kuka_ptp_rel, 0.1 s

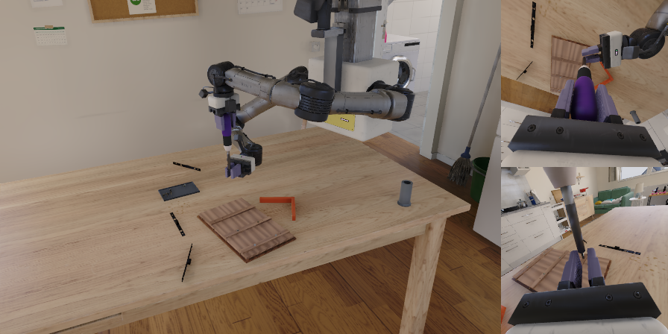R joints 48 44 -81 122 -39 -51 94, 519 -96 136, 91 41 0, 41 -91 0, 13. L joints 101 0 -84 73 99 -99 -15, 525 -95 322, 0 0 -100, -100 -3 0, 34. Torso joints 423. Base. Camera 1201 984 763, -52 -73 -43, -80 60 -4

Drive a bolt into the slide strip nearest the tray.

L: PTP_REL {A1 0.25, A2 -0.14, A3 0.18, A4 -0.49, A5 0.12, A6 -0.29, A7 -0.28}
L: GRIP(1.4)
